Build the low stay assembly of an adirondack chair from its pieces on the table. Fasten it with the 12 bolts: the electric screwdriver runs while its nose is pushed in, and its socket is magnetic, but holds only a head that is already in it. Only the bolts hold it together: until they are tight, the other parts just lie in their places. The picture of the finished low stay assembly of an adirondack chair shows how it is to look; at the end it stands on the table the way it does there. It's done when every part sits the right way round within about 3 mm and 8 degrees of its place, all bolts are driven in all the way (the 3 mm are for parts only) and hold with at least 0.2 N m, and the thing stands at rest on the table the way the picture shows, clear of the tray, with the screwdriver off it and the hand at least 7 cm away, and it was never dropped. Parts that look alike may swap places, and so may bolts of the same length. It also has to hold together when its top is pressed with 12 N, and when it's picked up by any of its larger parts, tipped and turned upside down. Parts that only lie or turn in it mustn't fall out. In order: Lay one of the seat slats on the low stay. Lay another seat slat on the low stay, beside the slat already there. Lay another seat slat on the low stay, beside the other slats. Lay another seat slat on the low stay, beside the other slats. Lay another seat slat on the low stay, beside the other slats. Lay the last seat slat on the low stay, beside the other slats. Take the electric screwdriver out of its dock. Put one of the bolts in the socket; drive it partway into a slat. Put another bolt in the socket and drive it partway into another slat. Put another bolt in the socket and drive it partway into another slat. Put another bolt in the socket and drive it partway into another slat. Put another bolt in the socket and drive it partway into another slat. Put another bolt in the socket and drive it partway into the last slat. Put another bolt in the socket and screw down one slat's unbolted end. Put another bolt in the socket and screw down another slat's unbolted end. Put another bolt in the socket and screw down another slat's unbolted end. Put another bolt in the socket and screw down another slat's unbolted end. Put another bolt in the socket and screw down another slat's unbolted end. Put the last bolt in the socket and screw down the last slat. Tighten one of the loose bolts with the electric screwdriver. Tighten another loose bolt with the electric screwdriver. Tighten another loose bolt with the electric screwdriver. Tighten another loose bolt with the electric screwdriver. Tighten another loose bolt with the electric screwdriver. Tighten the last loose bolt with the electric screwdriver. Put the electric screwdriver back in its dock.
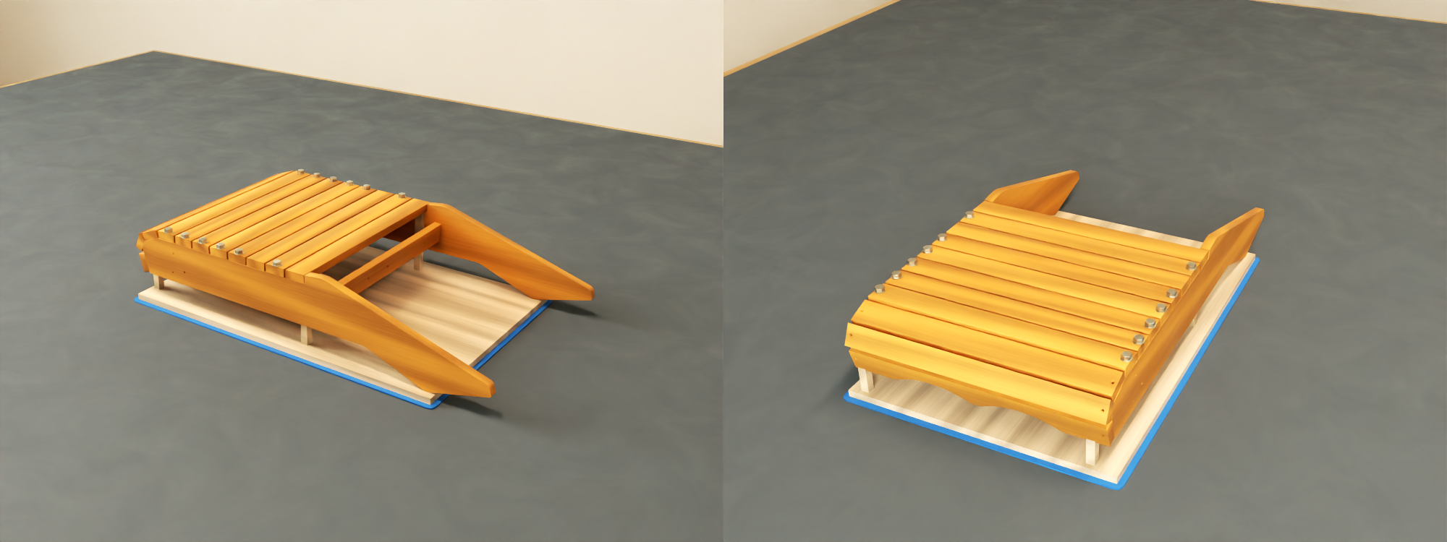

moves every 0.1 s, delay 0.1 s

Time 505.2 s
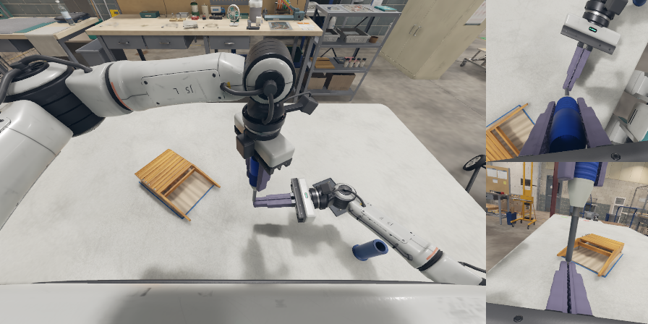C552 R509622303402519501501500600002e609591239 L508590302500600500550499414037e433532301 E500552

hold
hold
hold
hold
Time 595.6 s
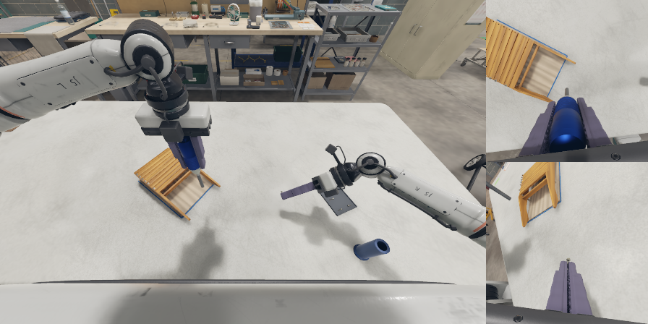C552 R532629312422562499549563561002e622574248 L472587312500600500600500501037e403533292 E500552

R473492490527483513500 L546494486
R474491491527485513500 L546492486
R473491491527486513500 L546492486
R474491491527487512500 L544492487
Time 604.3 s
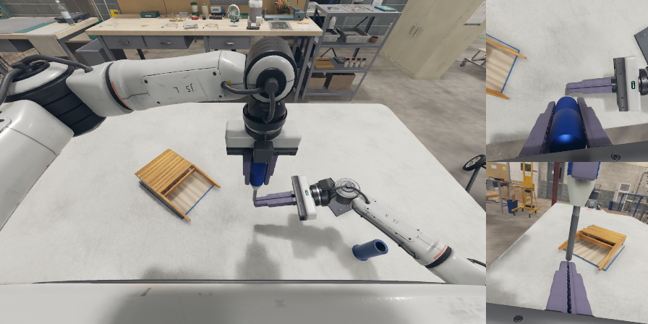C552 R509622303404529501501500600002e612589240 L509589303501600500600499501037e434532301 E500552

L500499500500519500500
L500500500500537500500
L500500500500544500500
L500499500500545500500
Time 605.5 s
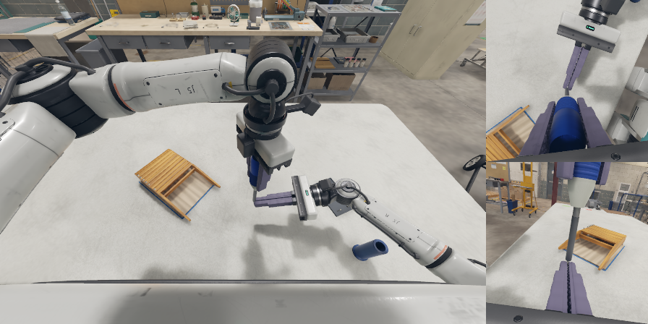C552 R510622303404529501501500600002e612589240 L509589302500600500548500412037e434532301 E500552

hold
hold
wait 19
R500499500500500500514
R500499500500500500508
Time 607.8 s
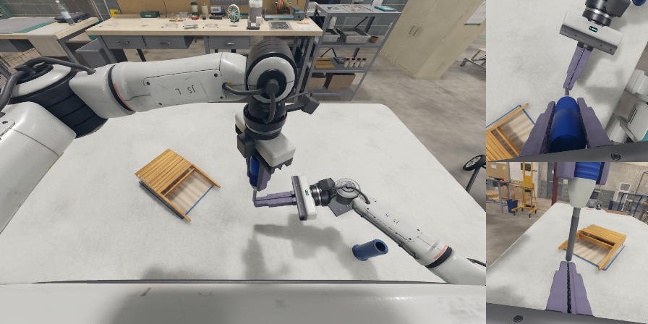C552 R509622303404529501501500600002e612589240 L509589302500600499550499413037e434532301 E500552

hold
hold
R500501499 L500498500
hold
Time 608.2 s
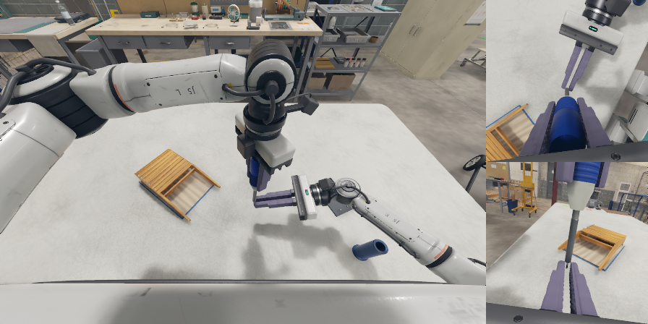C552 R509622303404529501501500600010e612589240 L509590302500600499550499413037e434533301 E500552

hold
L500497500
L500495500
L500492499
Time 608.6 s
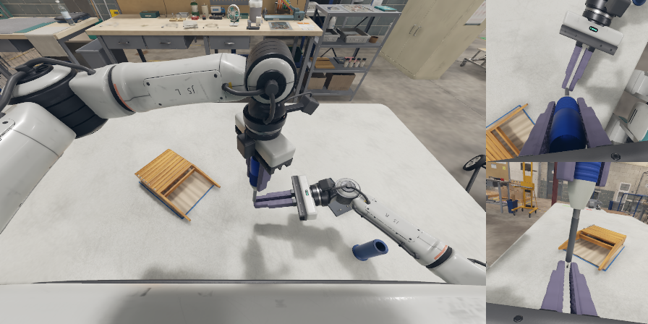C552 R509622303404529501501500600010e612589240 L509589302500600499550499413037e434532301 E500552

L501490499
L501490500
L500491500
hold
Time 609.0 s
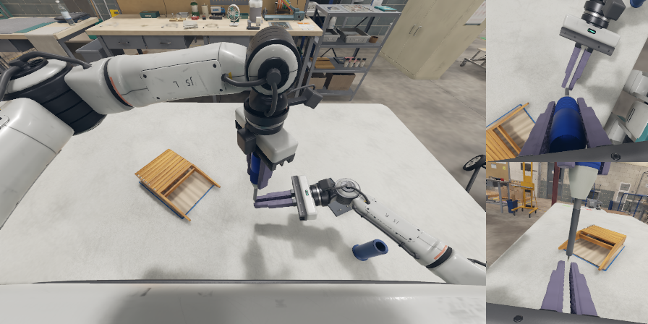C552 R509622303404529501501500600010e612589240 L509586302500600499550499413037e434531301 E500552

hold
hold
hold
hold
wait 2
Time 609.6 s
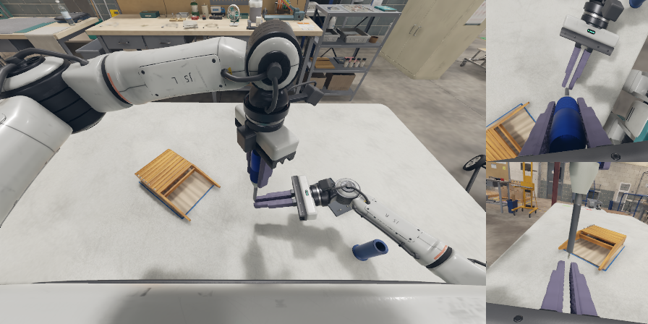C552 R509622303404529501501500600010e612589240 L509585302500600499550499413037e434530301 E500552

hold
hold
hold
hold
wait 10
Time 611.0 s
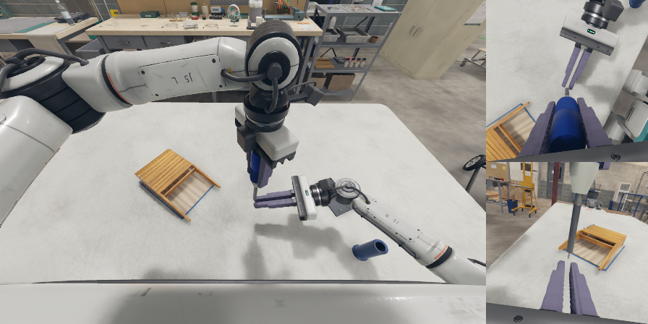C552 R509622303404529501501500600010e612589240 L509585302500600499550499413037e434530301 E500552

hold
hold
hold
hold
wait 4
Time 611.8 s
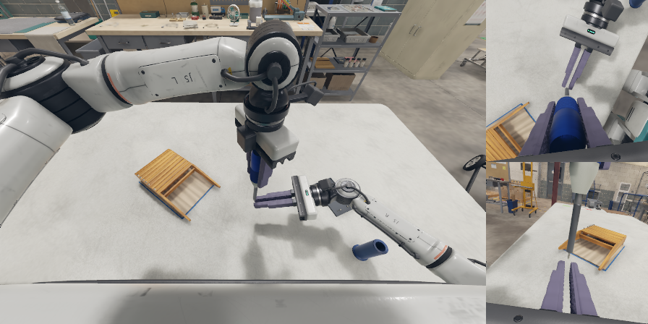C552 R509622303404529501501500600010e612589240 L509585302500600499550499413037e434530301 E500552

hold
R502500500 L500497500
R505499500 L500494500
R515497500497501499500 L494494504500497500500
R530496501490503496500 L484497511500493500500
R536499503482506492500 L477500517500490499500
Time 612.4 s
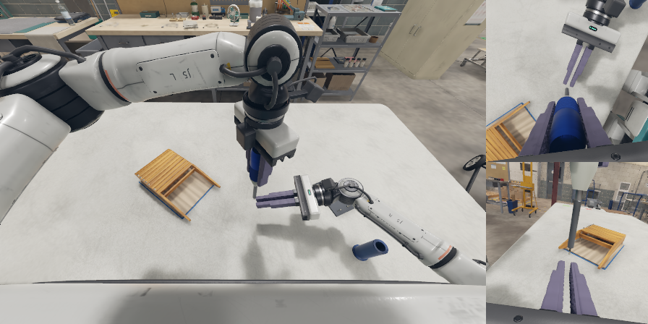C552 R513621303405530501501502600010e614587240 L508584303500600500552500414037e433529301 E500552

R532503505475510489500 L475502519500489500500
R528507505471512488500 L474503520500488500500
R527508505471514487500 L473504521500488500500
R526508505471515486500 L473504520500488500500
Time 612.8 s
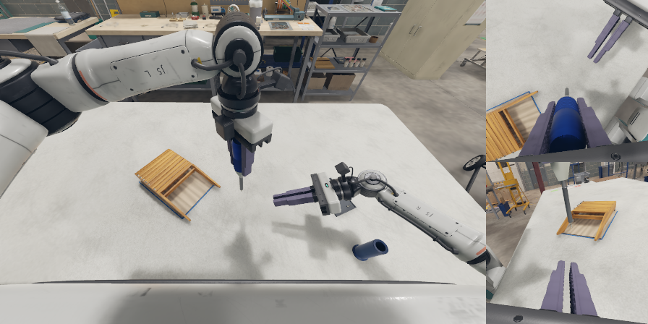C552 R527622305410544500517535592010e622577241 L497585311501600499565499424037e423531300 E500552

R526508505472516486500 L473504519500488501500
R528508506473518486500 L474504519500489501500
R528507506474520487500 L474504520500489500500
R527507506476521487500 L474504520501488500500
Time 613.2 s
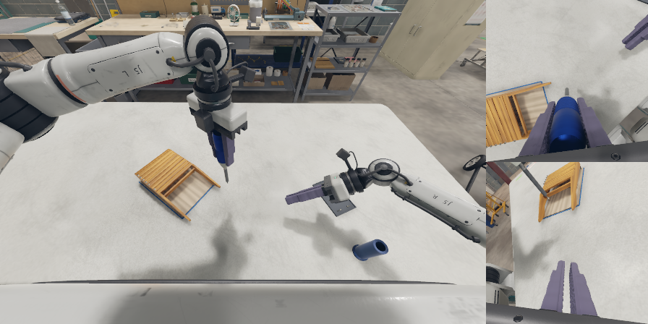C552 R539626308422562498548562562010e627568244 L485587320501600499578499437037e414532297 E500552

R527508506477522486500 L474504519501488501500
R527507505477523486500 L474504519500489501500
R528507505478524486500 L474504519500489500500
R527507505480525485500 L474504519501488500500e486499493
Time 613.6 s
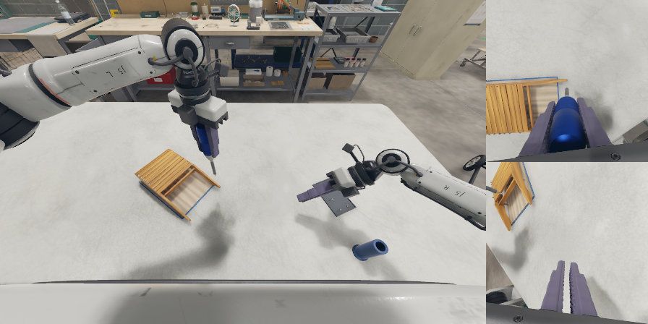C552 R551629311435576497575564518010e628563247 L474590329500600500588500452037e407533295 E500552

R527507505482526485500 L474504519501488500500
R528506505483527486500 L474503519500488500500
R528506506484528486500 L474504519500488500500
R528507506485529485500 L474504519500489500500
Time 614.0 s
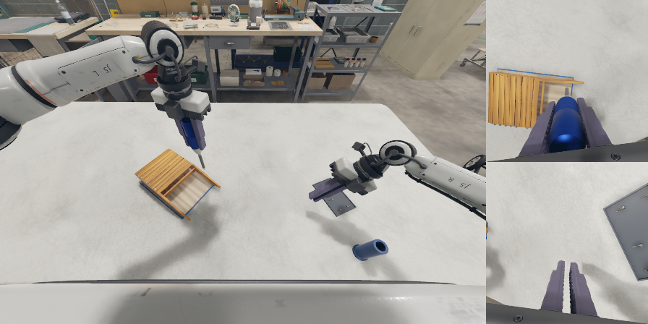C552 R563632313452588496584544469010e629560249 L462592338501600500595499469037e402534292 E500552

R528507505487529485500 L474504519501489500500
R527506505489530485500 L474503519501488500500
R527506506490530485500 L474503519500488501500
R525508505492527487500 L476503517500490501500
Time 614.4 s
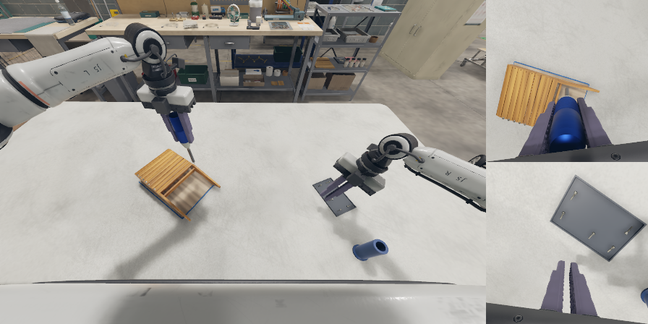C552 R576635316471596494567516427010e628559252 L450594346501600500599499487037e399534290 E500552

R520513504495522489500 L481504514501492500500
R513516502497515492500 L487505510501494500500
R506516501 L494506505
R502513500 L499506501
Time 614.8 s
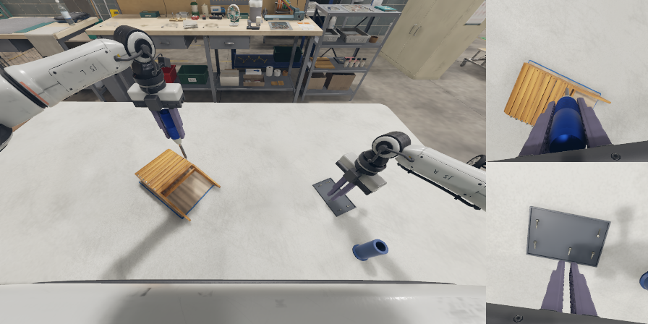C552 R585640318485599493540499408010e626561255 L442597353501600500600499500037e399535290 E500552

R500507499 L500503500
R500503499 L500500499
R500501500 L500499499
hold
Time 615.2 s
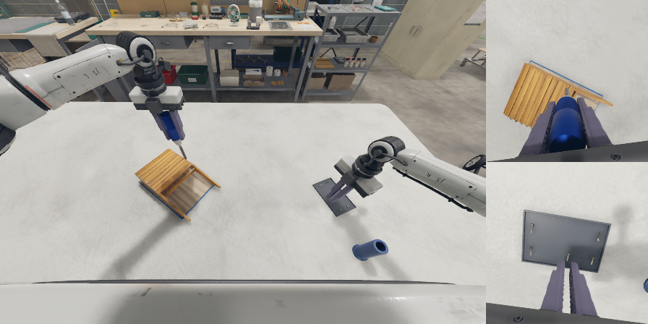C552 R585644318486599493539499408010e626562255 L441599353501600501600499500037e399536290 E500552

hold
hold
hold
hold
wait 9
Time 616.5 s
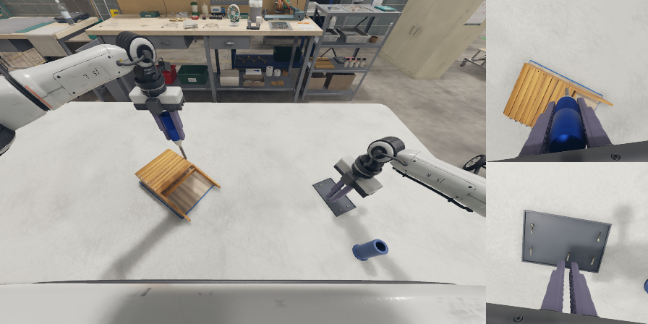C552 R585644318486599493540499408010e626562255 L441599353501600501600499500037e399536290 E500552

hold
hold
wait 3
L500499501
L500500502
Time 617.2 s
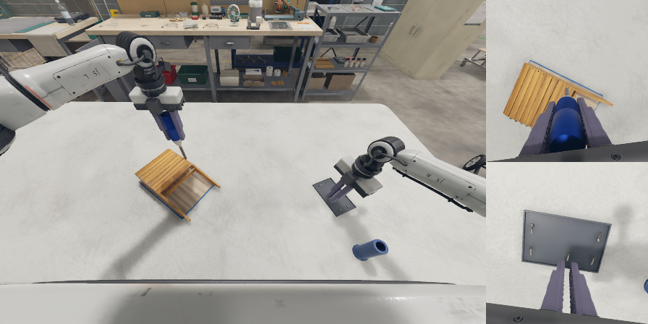C552 R585644318486599493540499408010e626562255 L441599353501600501600499500037e399536290 E500552

L500502504
L500503504
L500504503
L500503501
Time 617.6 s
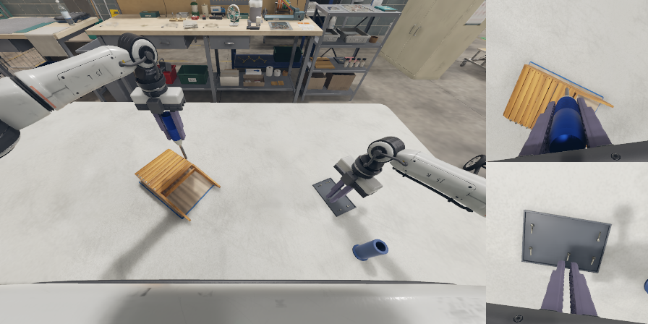C552 R585644318486599493540499408010e626562255 L441600355501600500600499500037e400537291 E500552

L500502500
L500502500
L500502500
L500501500
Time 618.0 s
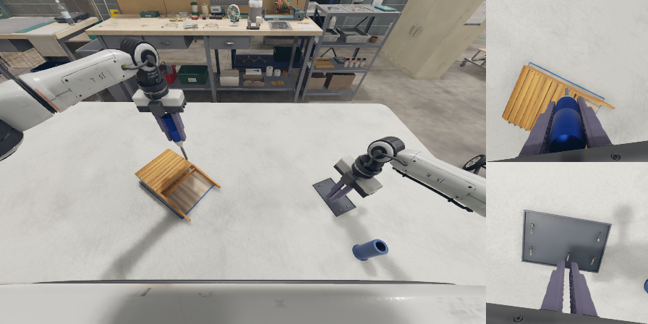C552 R585644318486599493540499408010e626562255 L441602355501600501600499500037e400538291 E500552

hold
L501500500
L501501500
hold
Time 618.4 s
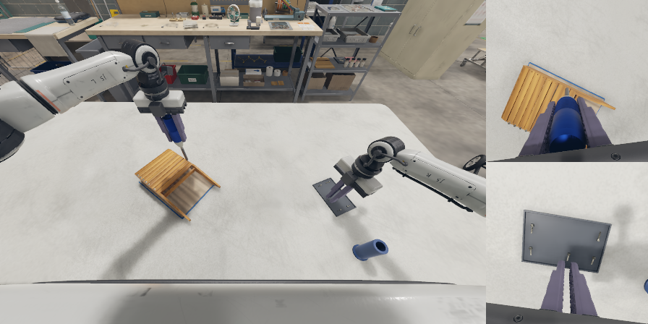C552 R585644318486599493540499408010e626562255 L441603355501600501600499500037e400538291 E500552

hold
hold
hold
hold
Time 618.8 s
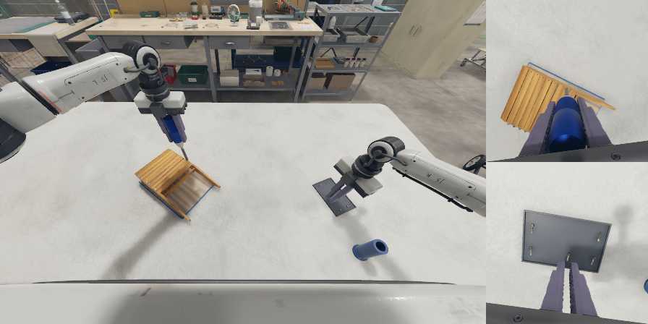C552 R585644318486599493540499408010e626562255 L441603355501600501600499500037e400538291 E500552

hold
hold
hold
hold
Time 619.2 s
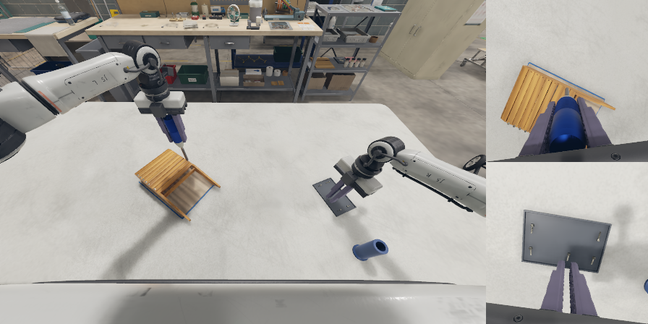C552 R585644318486599493540499408010e626562255 L441603355501600501600499500037e400538291 E500552

hold
hold
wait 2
L499498500
hold
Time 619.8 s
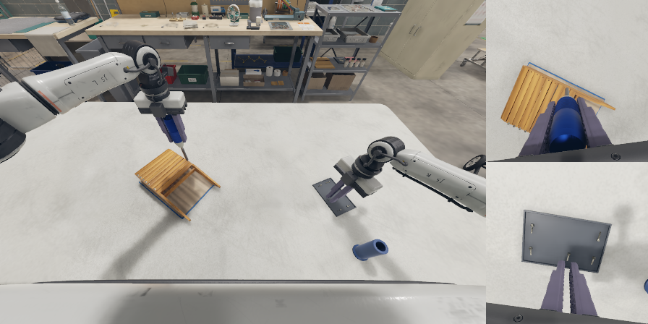C552 R585644318486599493540499408010e626562255 L441603355501600501600499500037e400538291 E500552

L499499500
hold
L500500500
L500500500
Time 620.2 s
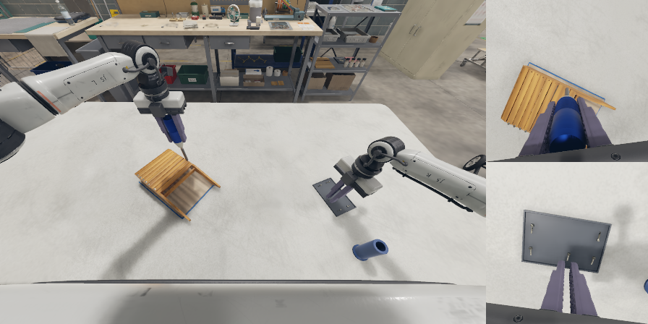C552 R585644318486599493540499408010e626562255 L441603355501600500600499500037e400538291 E500552

L500500500
L500500500
hold
hold
hold
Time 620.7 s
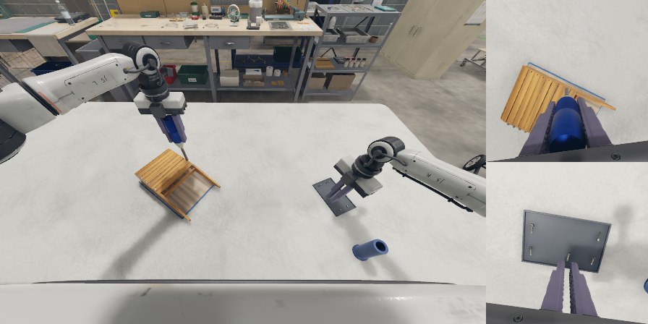C552 R585644318486599493540499408010e626562255 L441604355501600501600499500037e400538291 E500552

hold
Le501507500
hold
hold
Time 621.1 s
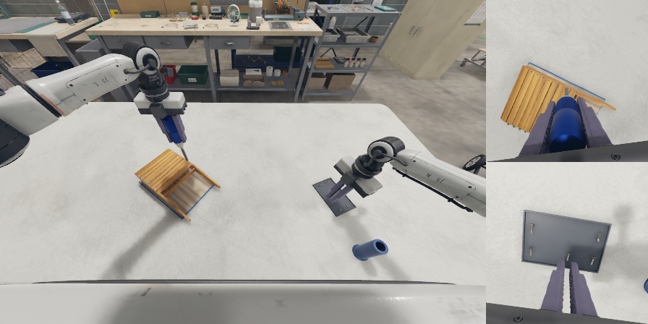C552 R585644318486599493540499408010e626562255 L441604355501600500600499500037e400540291 E500552

hold
hold
hold
hold
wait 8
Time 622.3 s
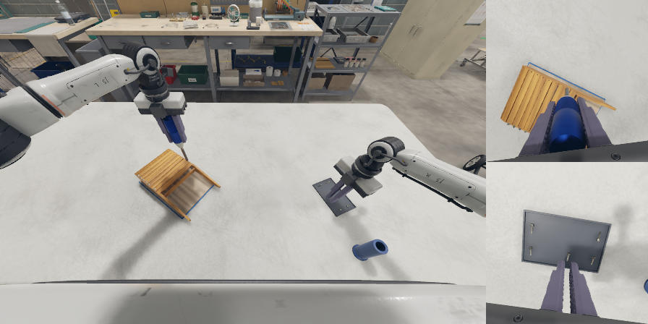C552 R585644318486599493540499408010e626562255 L441604355501600501600499500037e400540291 E500552

hold
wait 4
L501500500
L503500498
L504500498
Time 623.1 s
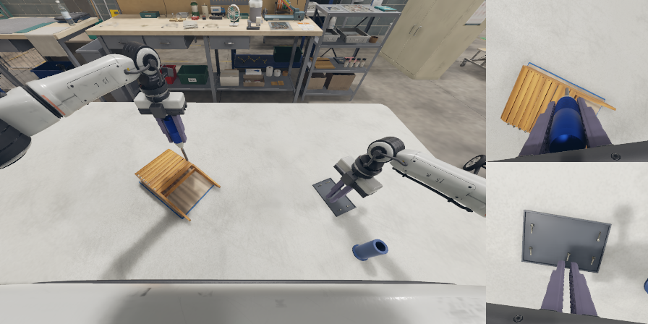C552 R585644318486599493540499408010e626562255 L441604355501600501600499500037e400540291 E500552

hold
L499499501
L496500502
L496500503
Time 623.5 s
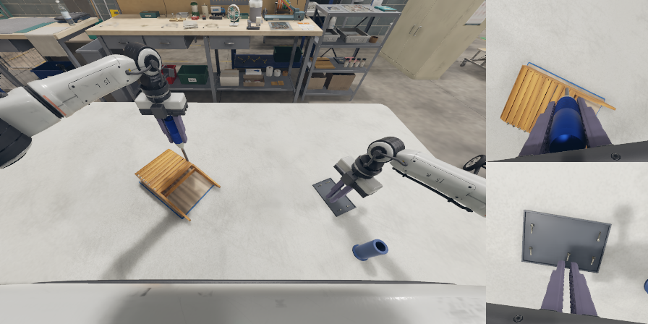C552 R585644318486599493540499408010e626562255 L441604355501600500600499500037e401540291 E500552

hold
L500500500
L501500499
L501500500
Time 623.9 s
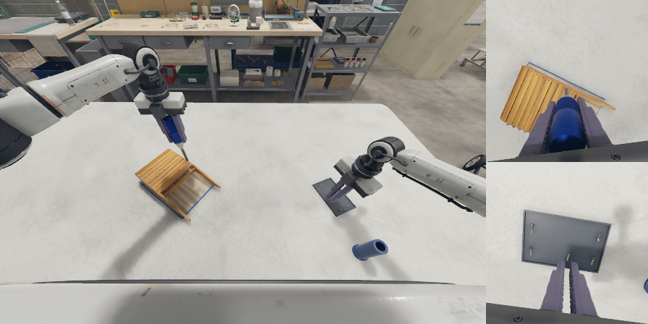C552 R585644318486599493540499408010e626562255 L441604355501600500600499500037e401540291 E500552

L501500500
hold
hold
hold
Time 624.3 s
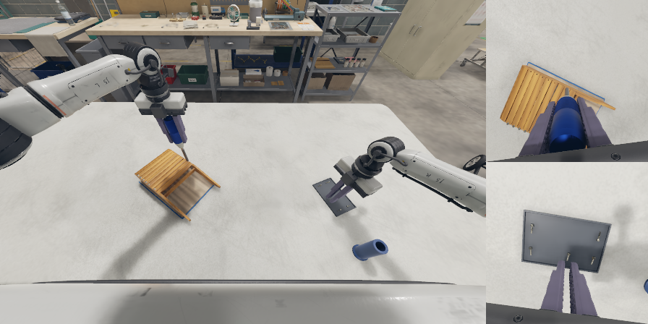C552 R585644318486599493540499408010e626562255 L441604355501600500600499500037e401540291 E500552

hold
hold
hold
hold
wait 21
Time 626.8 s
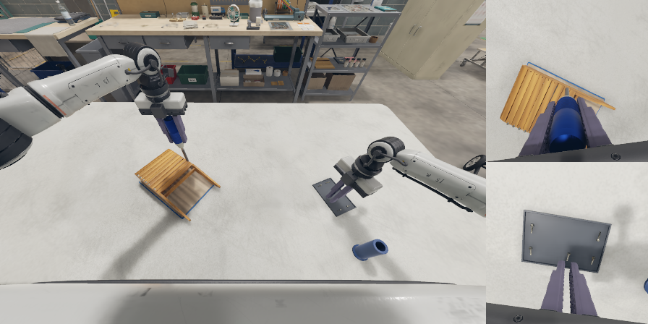C552 R585644318486599493540499408010e626562255 L441604355501600500600499500037e401540291 E500552

hold
L500501500
L500502500
L500504500
L500505500
L500505500
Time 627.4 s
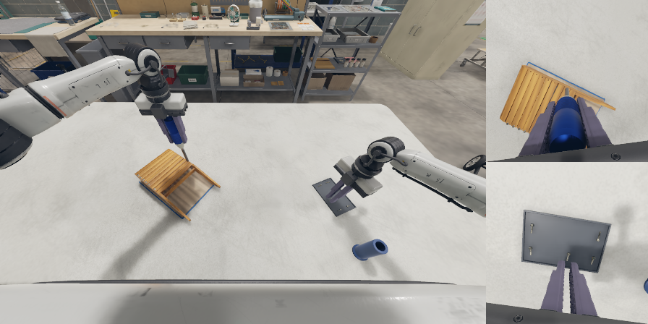C552 R585644318486599493540499408010e625562255 L441605355501600501600499500037e401541291 E500552

hold
hold
L500504501
hold
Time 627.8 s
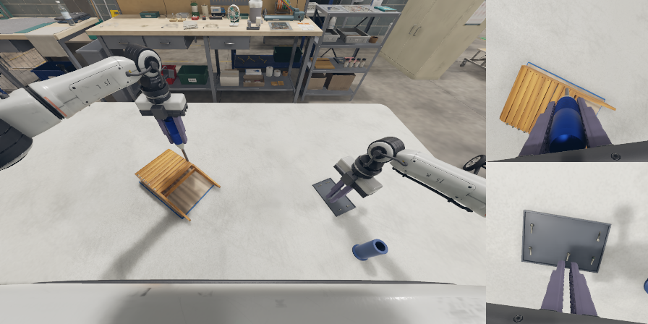C552 R585644318486599493540499408010e625562255 L441605355501600501600499500037e400541291 E500552

L500504500
hold
hold
hold
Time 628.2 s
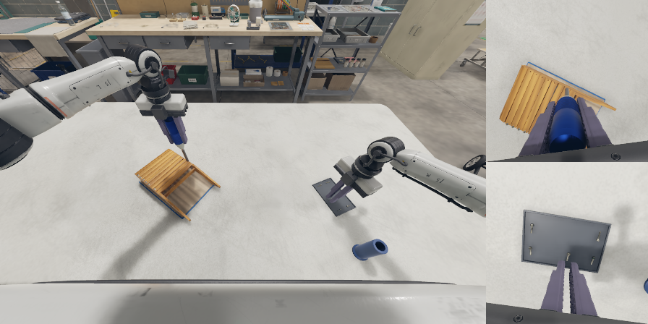C552 R585644318486599493540499408010e625562255 L441605355501600501600499500037e401541291 E500552

L500505500
hold
hold
hold
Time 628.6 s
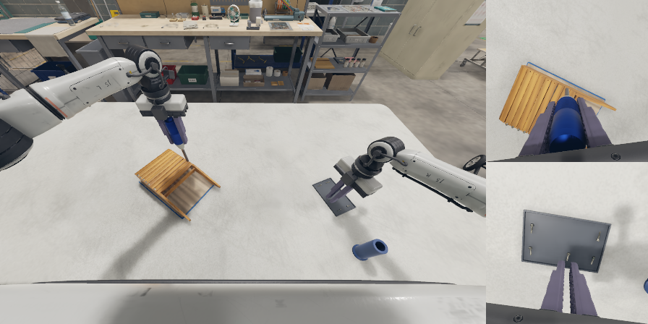C552 R585644318486599493540499408010e625562255 L441605355501600501600499500037e400541291 E500552

hold
hold
hold
hold
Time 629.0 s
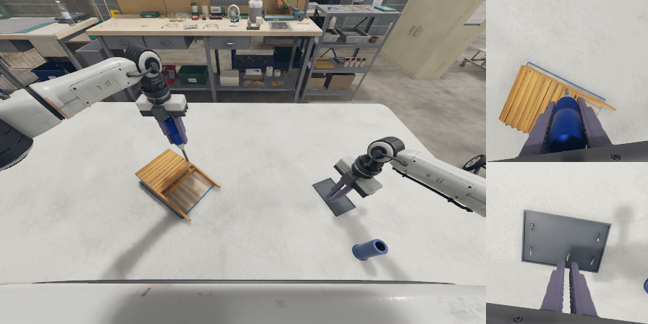C552 R585644318486599493540499408010e625562255 L441605355501600501600499500037e400541291 E500552

L500504501
hold
L500504500
hold
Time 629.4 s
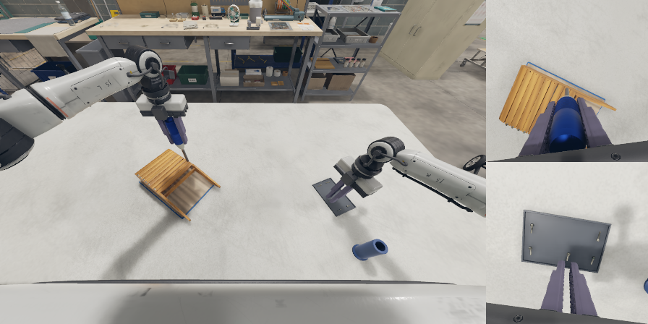C552 R585644318486599493540499408010e625562255 L441605355501600500600499500037e401541291 E500552

hold
hold
L500504501
hold
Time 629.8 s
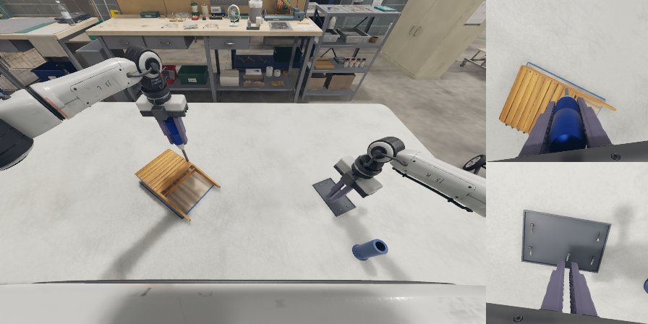C552 R585644318486599493540499408010e625562255 L441606355501600501600499500037e401541291 E500552

L500504500
hold
L499504500
hold
